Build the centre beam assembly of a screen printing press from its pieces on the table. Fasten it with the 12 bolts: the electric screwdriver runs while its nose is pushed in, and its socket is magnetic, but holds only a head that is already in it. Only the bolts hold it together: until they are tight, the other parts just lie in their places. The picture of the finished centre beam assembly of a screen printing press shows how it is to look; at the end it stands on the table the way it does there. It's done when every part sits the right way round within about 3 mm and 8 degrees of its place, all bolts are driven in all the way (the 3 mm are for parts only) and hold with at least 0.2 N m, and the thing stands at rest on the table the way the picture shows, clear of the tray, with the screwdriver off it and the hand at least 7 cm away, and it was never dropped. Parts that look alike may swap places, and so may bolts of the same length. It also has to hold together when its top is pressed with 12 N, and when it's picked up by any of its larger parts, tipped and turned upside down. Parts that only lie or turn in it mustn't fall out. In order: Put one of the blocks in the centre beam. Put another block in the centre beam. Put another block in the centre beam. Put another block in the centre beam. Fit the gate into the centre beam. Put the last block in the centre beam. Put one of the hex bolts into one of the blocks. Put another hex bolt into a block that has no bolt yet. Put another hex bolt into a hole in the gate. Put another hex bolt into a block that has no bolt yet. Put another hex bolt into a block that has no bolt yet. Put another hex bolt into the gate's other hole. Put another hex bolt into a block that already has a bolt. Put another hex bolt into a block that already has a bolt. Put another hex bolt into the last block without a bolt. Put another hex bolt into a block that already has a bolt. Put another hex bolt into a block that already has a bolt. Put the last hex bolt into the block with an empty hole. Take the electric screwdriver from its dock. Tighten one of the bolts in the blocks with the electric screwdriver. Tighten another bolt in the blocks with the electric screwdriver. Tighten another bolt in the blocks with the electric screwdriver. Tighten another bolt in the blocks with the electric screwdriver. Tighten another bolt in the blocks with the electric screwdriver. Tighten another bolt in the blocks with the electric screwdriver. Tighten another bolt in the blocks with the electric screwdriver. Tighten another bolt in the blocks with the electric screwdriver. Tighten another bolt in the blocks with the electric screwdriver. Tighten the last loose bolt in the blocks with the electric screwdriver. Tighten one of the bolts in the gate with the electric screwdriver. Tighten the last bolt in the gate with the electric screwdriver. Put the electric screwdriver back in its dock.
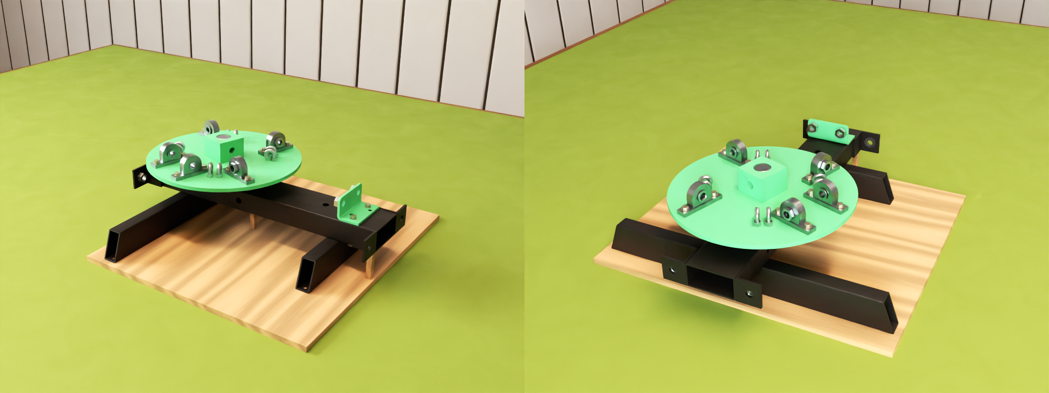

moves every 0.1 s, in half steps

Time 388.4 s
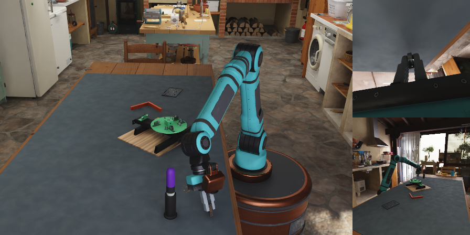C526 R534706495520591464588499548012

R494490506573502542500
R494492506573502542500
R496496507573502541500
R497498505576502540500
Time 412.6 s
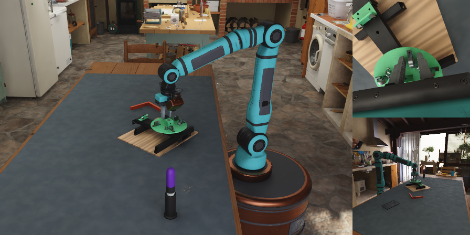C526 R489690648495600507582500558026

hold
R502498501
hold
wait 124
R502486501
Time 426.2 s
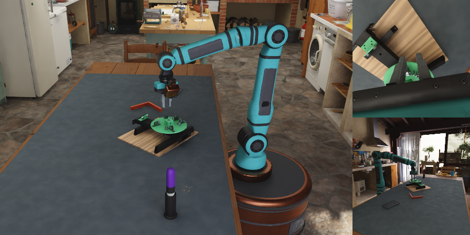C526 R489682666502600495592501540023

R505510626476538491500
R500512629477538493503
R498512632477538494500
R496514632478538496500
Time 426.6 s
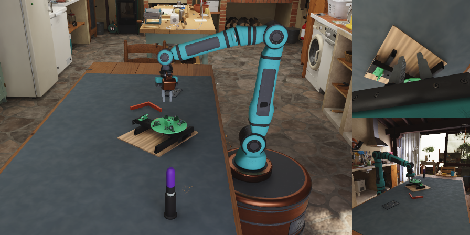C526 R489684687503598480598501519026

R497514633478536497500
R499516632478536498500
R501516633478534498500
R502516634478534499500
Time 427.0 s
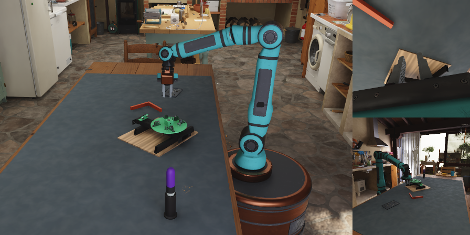C526 R488687708499594467600500499026

R501516636478534502500
R501518636478536503500
R502520636480536504500
R502520635480536505500
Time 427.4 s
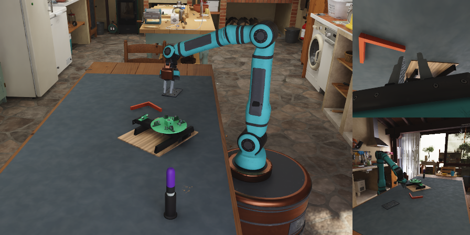C526 R488690731490589456598501479026

R501520634479536506500
R501520631479536507500
R499522630479536508500
R499522630480538509500
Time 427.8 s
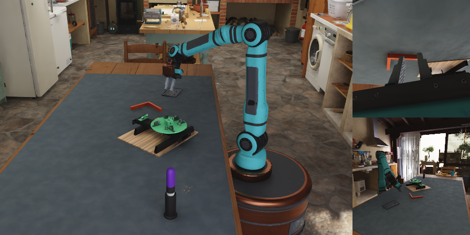C526 R488693752477582448591500460026

R498524631479538511500
R498528630479540512500
R497530627478540514500
R497532617481538514500
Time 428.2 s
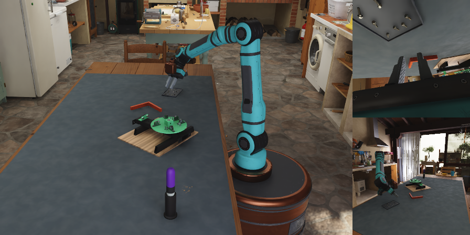C526 R488698774460573445580500440026

R498532602483536514500
R500532577487528513500
R498534552492520509500
R498528530
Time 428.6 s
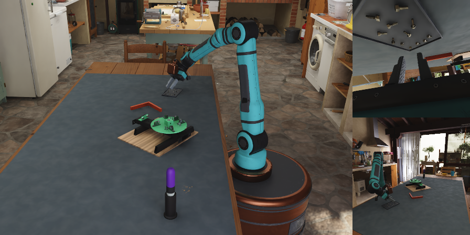C526 R487704786447566447570500429026

R497518514
hold
R500500500
hold
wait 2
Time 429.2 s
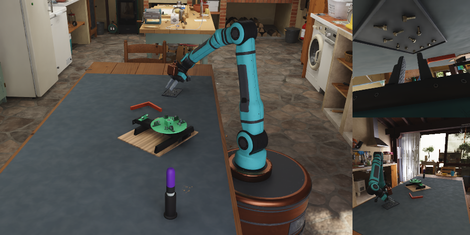C526 R487706788446566448570500428026

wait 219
R501498499500500500487
R501498501
R499500504500498500500
R499502507500496500500
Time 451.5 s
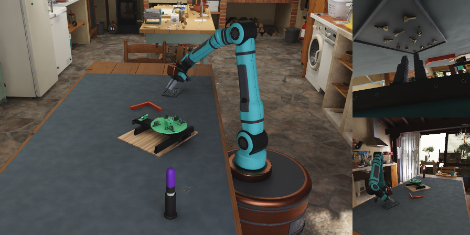C526 R487706788446566448570500428013

R497504509
R497506506500496500500
R499506501
R500510497
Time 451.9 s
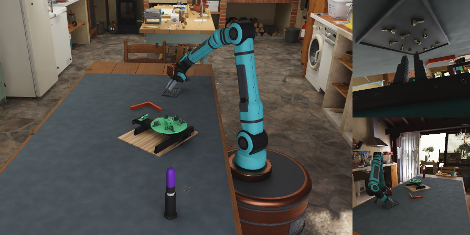C526 R486707789447566446571500430013

R500512494
R500512494
R499510496
R499506496
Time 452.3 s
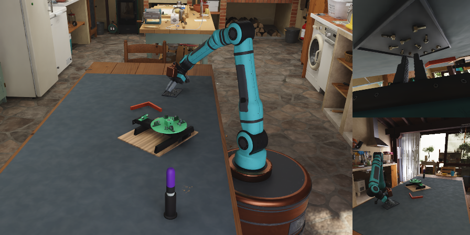C526 R486709789448566446571500430013

R500504497
hold
R500500497
hold
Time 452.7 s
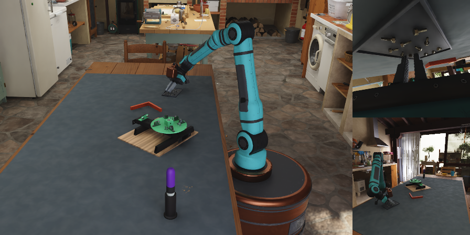C526 R485710789448566446571500430013

R500498497501500501487
hold
hold
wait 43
R501494499
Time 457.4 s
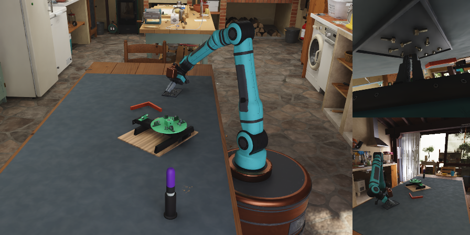C526 R485710788447566447571500430006

R501480496
R501462490
R499442473504502496500
R498430452509502492500
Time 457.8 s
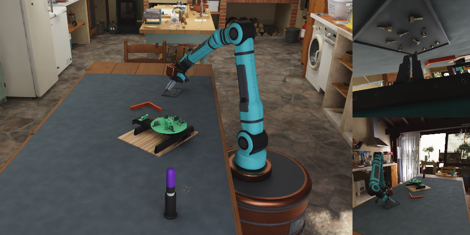C526 R485706787447567447571500430006

R495424426514504486500
R491426404518504482500
R492432388521504479500
R492438380522504477500
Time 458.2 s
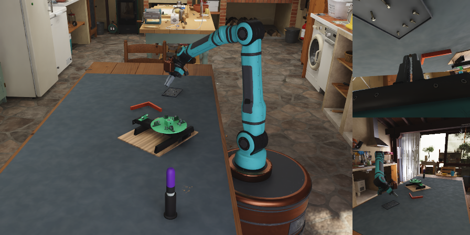C526 R484694773453576455570500428006

R495444376522504477500
R496450374522504477500
R496456373521504478500
R493462373520504478500
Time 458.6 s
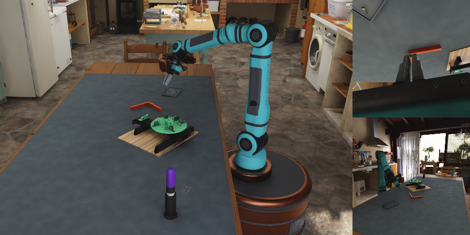C526 R482686753463587466568500427006

R492466373520504478500
R493468372519504479500
R494468369520504481500
R493470366520504480500
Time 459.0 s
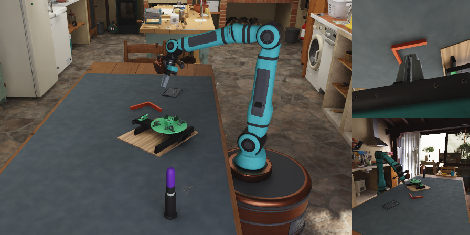C526 R481681732474594477566500425006

R492472363518504479500
R489474363518504479500
R491478366517504477500
R493480366518504479500
